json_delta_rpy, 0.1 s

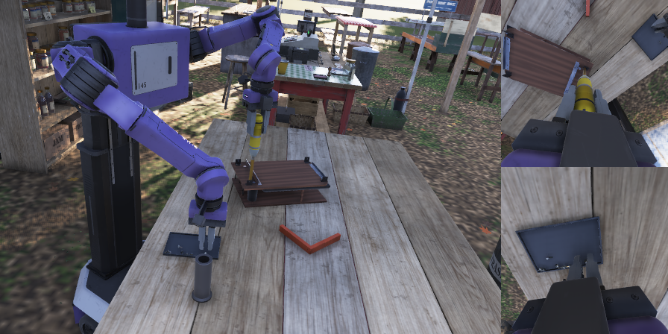R 526 -217 33, 0 0 -100, 84 55 0, 11. L 477 75 269, 0 0 -100, -48 -88 0, 34. Base. Camera 1014 -883 685, -44 78 -45, 84 53 10

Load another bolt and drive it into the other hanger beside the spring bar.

{"right": {"position": {"x": 0.5, "y": 0.0, "z": -3.0}, "rotation": {"roll": 0.0, "pitch": 0.0, "yaw": -0.3}}, "left": {"position": {"x": 0.5, "y": 0.7, "z": 0.7}, "grip": 0.00}}
